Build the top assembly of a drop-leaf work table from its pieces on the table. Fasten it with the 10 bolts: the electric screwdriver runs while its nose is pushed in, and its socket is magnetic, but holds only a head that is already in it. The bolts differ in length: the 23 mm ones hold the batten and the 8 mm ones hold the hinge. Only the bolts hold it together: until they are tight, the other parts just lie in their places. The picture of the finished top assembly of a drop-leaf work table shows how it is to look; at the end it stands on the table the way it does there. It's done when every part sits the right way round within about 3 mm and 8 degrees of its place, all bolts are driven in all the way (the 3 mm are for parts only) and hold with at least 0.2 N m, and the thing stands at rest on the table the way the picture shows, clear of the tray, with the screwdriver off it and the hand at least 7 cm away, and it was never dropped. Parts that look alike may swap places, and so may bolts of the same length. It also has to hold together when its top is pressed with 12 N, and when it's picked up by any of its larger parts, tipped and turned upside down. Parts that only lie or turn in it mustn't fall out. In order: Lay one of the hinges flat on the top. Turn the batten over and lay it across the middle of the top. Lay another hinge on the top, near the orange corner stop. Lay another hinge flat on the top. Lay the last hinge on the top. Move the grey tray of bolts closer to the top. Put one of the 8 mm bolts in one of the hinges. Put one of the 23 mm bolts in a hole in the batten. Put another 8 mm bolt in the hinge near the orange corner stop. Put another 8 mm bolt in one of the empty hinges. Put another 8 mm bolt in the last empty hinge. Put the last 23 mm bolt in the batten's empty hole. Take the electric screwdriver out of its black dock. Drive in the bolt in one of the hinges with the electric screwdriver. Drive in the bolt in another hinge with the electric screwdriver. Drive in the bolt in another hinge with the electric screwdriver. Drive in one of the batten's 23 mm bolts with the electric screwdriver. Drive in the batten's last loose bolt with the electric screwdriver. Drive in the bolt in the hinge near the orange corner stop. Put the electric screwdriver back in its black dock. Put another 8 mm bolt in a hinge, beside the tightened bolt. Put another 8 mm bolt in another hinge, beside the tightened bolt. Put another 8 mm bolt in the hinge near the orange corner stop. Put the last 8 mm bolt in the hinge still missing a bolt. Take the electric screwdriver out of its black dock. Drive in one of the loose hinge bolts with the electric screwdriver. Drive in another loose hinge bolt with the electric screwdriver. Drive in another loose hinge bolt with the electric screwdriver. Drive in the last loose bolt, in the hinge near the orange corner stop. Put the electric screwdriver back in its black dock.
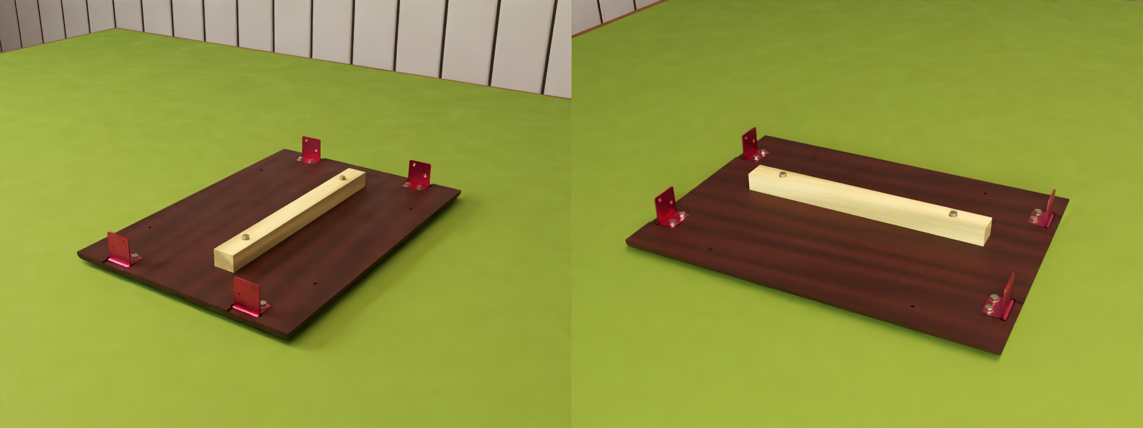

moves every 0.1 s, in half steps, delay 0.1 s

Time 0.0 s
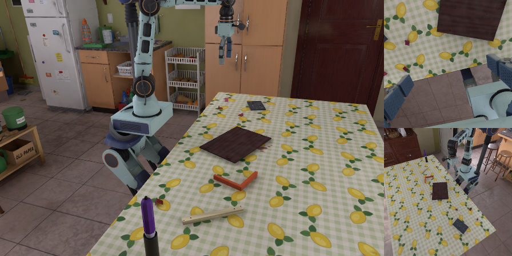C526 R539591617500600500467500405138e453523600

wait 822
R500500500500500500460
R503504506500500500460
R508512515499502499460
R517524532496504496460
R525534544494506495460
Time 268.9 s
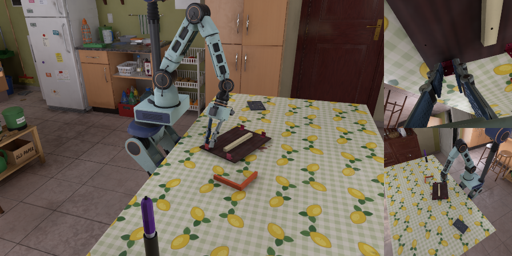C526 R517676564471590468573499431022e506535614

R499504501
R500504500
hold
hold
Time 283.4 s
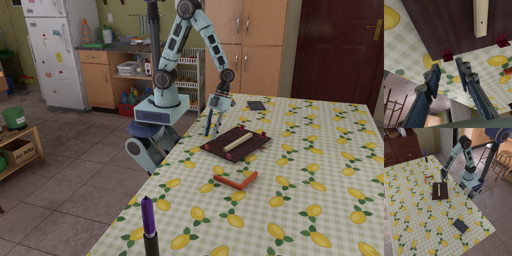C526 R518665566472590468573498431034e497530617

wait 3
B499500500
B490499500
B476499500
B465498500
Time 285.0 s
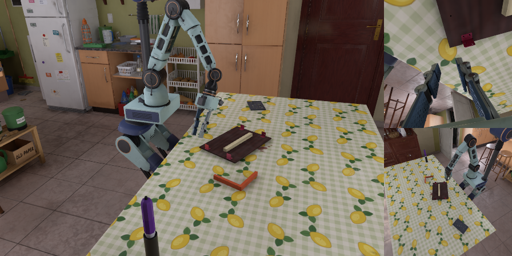C526 R504665570471590468573498431034e482530621

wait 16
R503500503500500500540
R508500512500500500540
R518500525503498500540
R530498541503496500540
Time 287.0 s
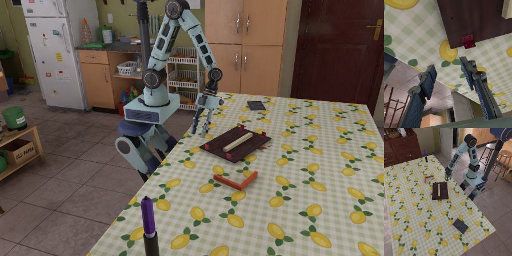C526 R505665572471590468573499431059e482530621

R542498558504494498540
R551498574506492500540
R557498582508490500540
R560498585510490498530
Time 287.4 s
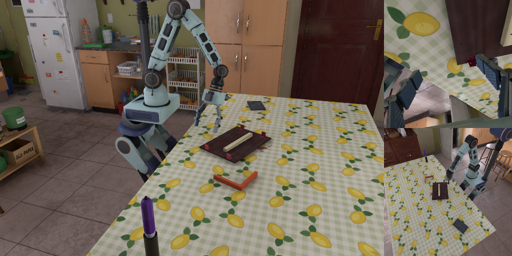C526 R515665586473591469576501435115e484530625

R562498586510488498500
R562498584510486498500
R562498584511486500500
R562498584513486498500
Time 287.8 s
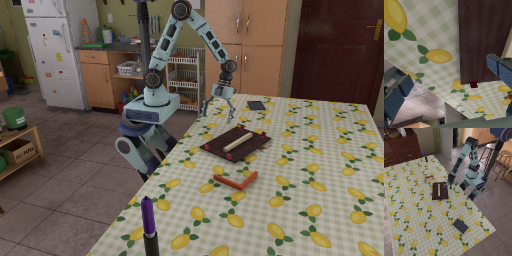C526 R528664604477594473582504443138e487531629

R559498584511486497500
R559496584513484495500
R560498585513484495500
R562498586511484497500
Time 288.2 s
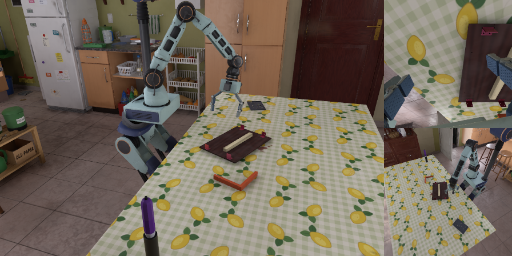C526 R540663620481596478587506452138e492534632

R558500585511484497500
R559500587513484495500
R559502584511482494500
R560500582510482495500
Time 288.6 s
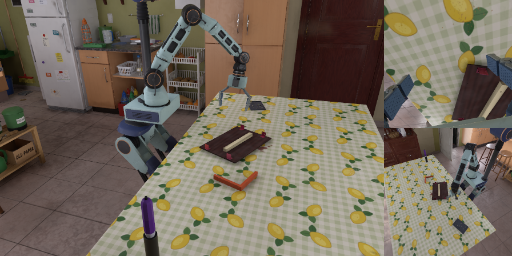C526 R555663642486598485593508465138e498538635

R559500584510484495500
R560502585511484494500
R560502585511484494500
R562502584510484493500
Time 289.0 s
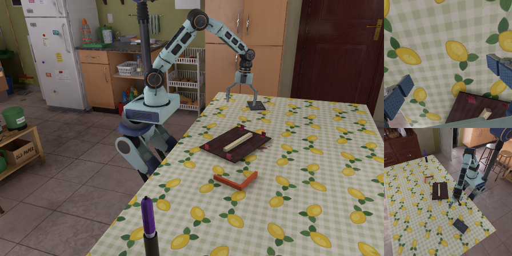C526 R568663660491599490597507478138e506544639

R560502582508486494500
R559502584508486494500
R560504582508486494500
R560504582507488493500
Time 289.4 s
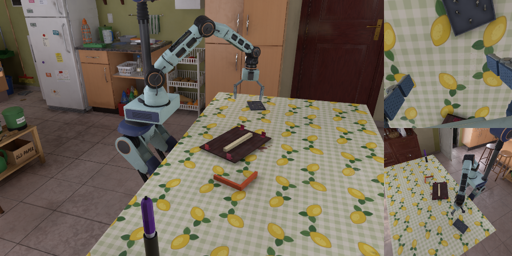C526 R580664676495600495599505488138e514553645

R559506584505488494500
R557508582505488494500
R553514576505492494500
R542520558504494496500
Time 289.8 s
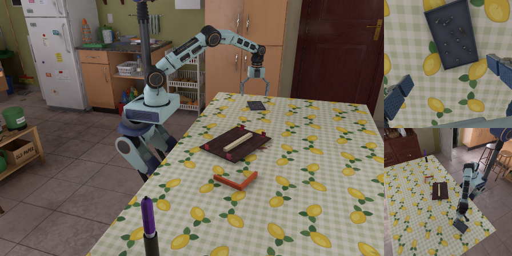C526 R595665696499600499600501498138e522566654

R529522540503496497500
R514524518
R504518504
hold
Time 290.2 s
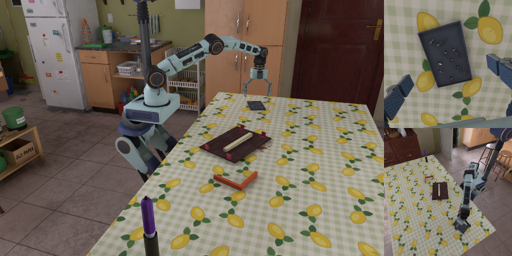C526 R599670703500600500600500501138e526578660

R501502499501500499500
hold
hold
hold
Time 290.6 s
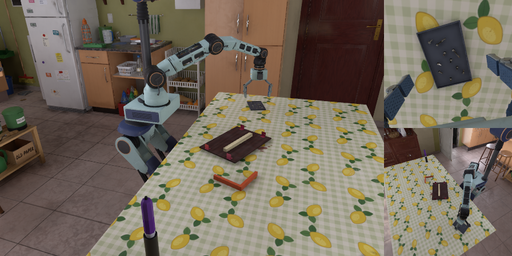C526 R600670703501600501600499501138e526578660

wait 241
R500504500500500500474
R499518501
R499532501
R499536504
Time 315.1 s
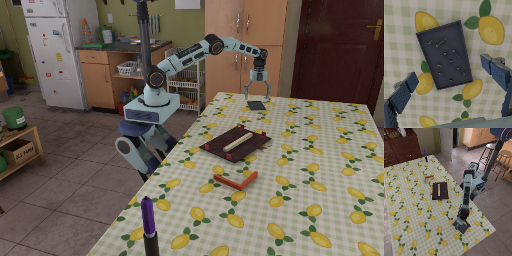C526 R599673703500600501600500501115e527578660

R499534504
R499534501
R499532501
R499518501
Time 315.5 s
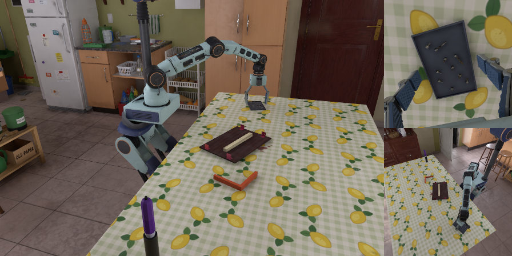C526 R599681704500600500600500501112e528582661

hold
hold
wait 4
R500500500500500500460
R500500500500500500460
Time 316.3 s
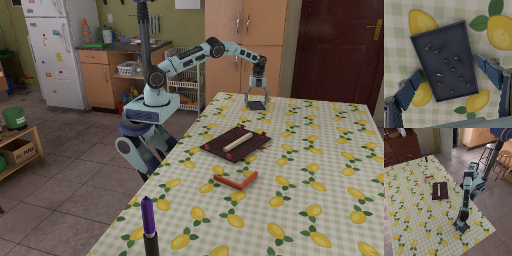C526 R599682704500600501600500501112e528582661

R500500500500500500460
R500500500500500500460
R500500500500500500490
R500500500500500500490
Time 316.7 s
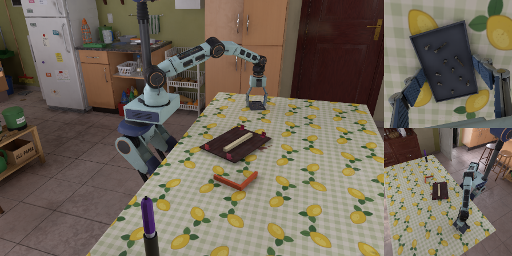C526 R599682704501600501600499501096e528582661

R500500500500500500490
hold
hold
hold
hold
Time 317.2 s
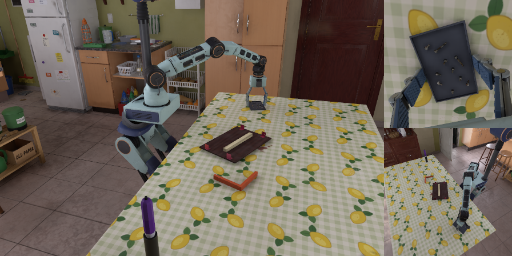C526 R599682704501600501600499501096e528582661

hold
hold
hold
hold
